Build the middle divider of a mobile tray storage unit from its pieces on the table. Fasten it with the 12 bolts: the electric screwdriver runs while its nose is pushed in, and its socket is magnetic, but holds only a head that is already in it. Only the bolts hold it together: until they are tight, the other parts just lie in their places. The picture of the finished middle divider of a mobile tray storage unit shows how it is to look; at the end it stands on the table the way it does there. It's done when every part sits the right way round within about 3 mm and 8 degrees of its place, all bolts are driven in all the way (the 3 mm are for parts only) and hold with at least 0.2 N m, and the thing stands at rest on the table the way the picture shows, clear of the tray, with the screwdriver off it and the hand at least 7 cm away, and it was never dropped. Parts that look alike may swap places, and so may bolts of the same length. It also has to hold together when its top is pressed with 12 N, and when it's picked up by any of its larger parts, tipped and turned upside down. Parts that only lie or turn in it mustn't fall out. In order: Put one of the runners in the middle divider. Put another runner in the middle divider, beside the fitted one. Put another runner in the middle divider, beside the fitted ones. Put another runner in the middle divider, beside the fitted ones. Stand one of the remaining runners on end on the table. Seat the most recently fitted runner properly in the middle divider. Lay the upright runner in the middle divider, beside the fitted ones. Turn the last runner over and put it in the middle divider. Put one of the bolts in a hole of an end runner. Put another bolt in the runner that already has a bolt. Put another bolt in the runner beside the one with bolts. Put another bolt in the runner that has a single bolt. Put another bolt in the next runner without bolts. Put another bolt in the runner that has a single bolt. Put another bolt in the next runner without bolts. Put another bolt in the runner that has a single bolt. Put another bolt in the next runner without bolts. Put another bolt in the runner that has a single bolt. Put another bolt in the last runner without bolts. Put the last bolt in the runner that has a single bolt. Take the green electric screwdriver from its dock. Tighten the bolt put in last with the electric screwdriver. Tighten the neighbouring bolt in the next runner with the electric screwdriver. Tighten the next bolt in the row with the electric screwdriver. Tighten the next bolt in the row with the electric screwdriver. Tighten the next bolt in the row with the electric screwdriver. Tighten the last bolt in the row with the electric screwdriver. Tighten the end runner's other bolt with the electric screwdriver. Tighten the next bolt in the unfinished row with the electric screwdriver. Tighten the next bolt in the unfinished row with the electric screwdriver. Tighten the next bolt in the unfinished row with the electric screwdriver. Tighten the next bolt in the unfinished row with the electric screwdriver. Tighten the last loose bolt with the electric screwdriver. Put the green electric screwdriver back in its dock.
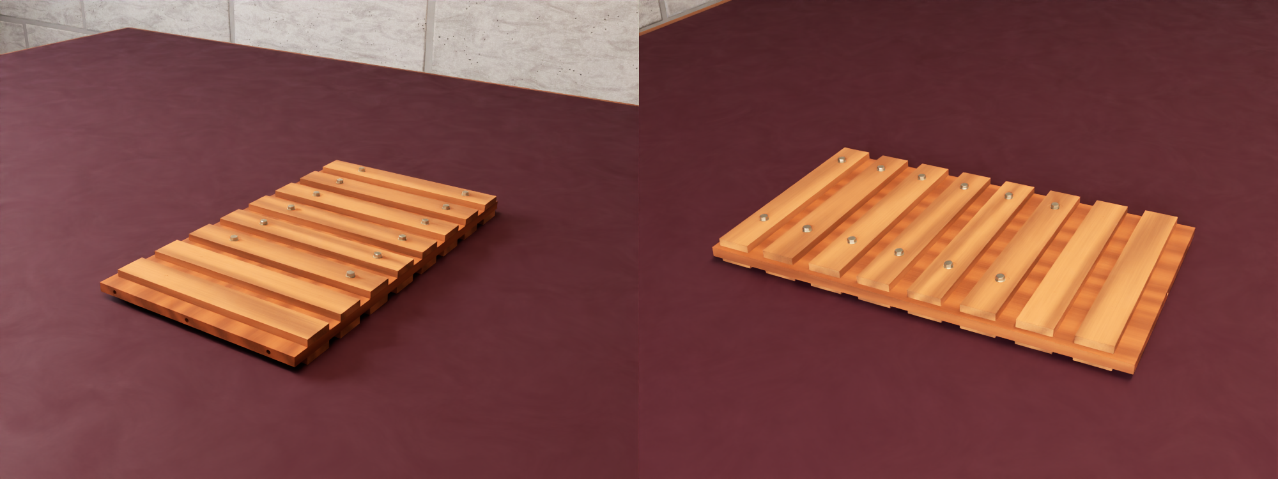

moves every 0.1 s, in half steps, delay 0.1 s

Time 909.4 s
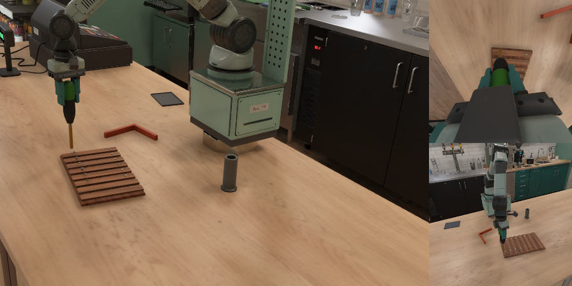C524 R400639614500600500576500564036e463530627

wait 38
R503498498
R506500494
R510502490
R511506487
R510506490
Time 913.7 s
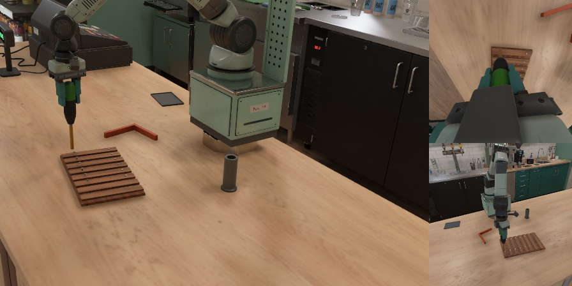C524 R401639613500600500576500564036e463530626

R507506496
R502504499
R500504500
R500502500
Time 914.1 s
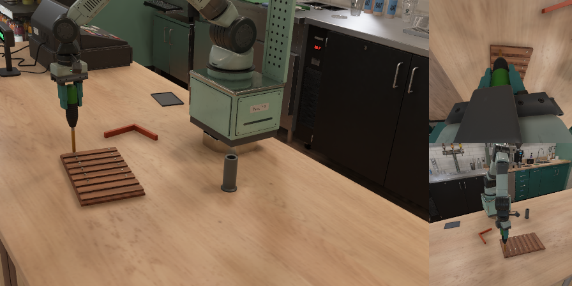C524 R402641612500600500576500564036e464530625

hold
hold
R500500500
hold
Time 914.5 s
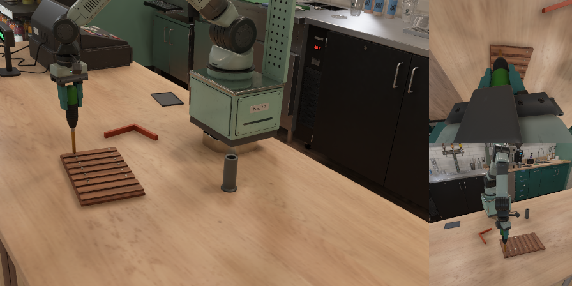C524 R402641612500600500576500564036e463531625

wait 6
R500502500
R500504500
R500506500
R500506500
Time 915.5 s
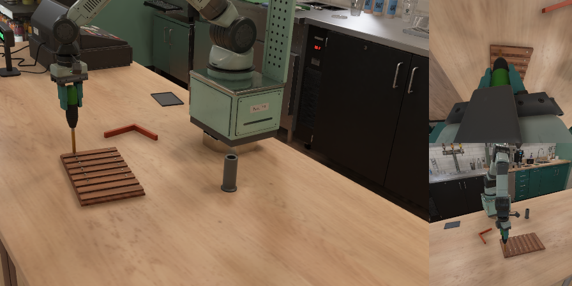C524 R402642612500600500576500564036e463531625

hold
R500506500
hold
hold
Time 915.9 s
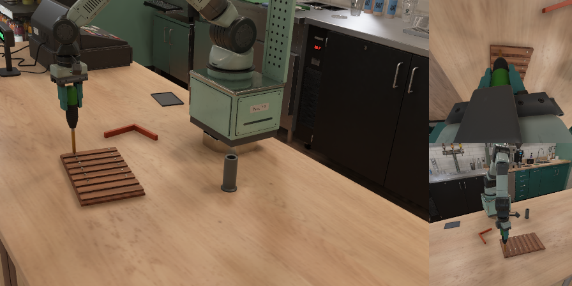C524 R402642611501600500576500564036e463531625

R500506500
hold
hold
hold
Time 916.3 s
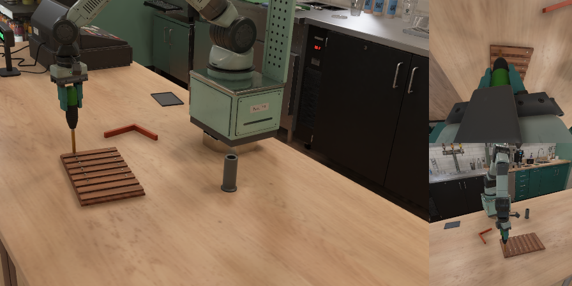C524 R402642611501600500576500564036e463531625

R500506500
hold
R500506500
R500506500
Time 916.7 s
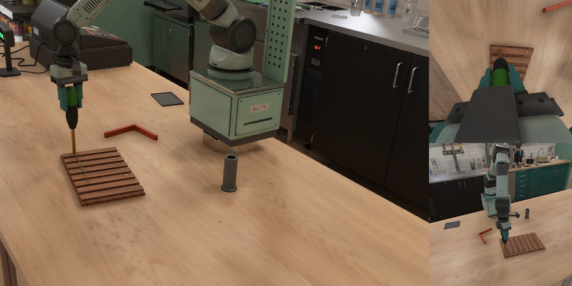C524 R402642611501600500576500564036e463531625

hold
R500506500
hold
R500506500
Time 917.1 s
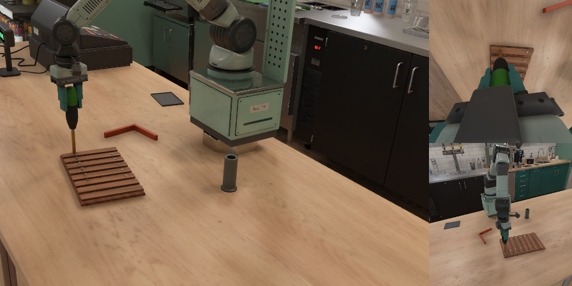C524 R402642611501600500576500564036e463531625

hold
R500506500
hold
R500506500
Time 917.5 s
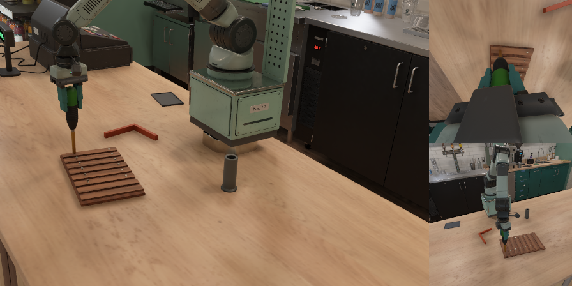C524 R402643611501600500576500564036e463532625

hold
R500506500
hold
R500506500
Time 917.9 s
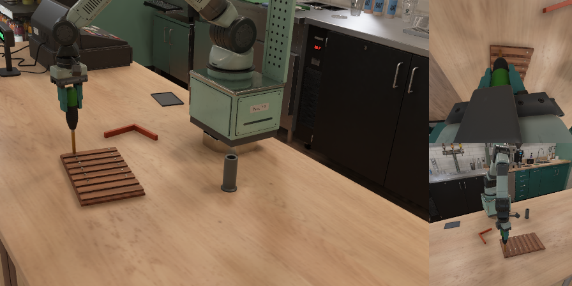C524 R402643611501600500576500564036e463532625

hold
R500506500
hold
R500506500
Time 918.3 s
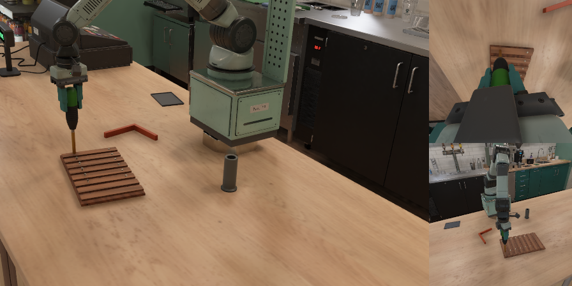C524 R402643611501600500576500565036e463532625

hold
R500506500
hold
R500506500
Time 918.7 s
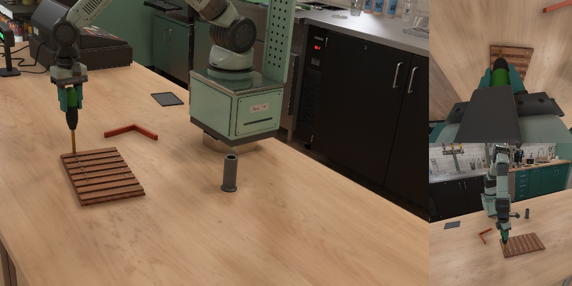C524 R402643611501600500576500565036e463532625

hold
R500508500
hold
R500506500
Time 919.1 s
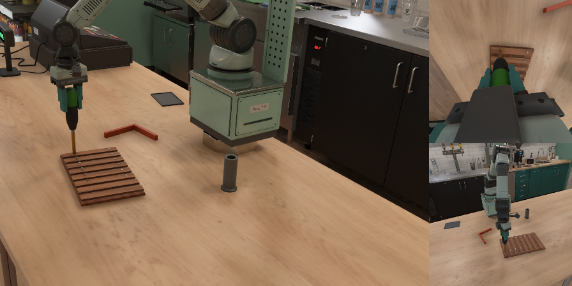C524 R402643611501600500576500565036e463532625

hold
hold
hold
R500506500
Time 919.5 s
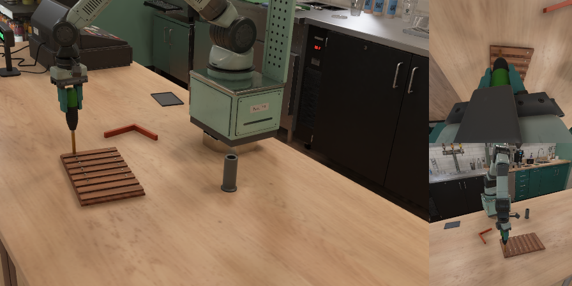C524 R402643611501600500576500565036e463532625

hold
hold
hold
hold
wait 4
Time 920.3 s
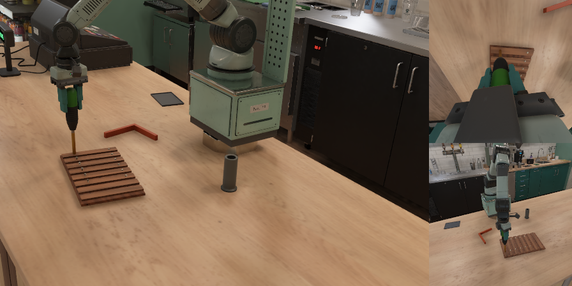C524 R402643611501600500576500565036e463532625

hold
R501504502
R498502504497500499500
R493500511493500495500
R484500521486500487500
R478502529478502483500
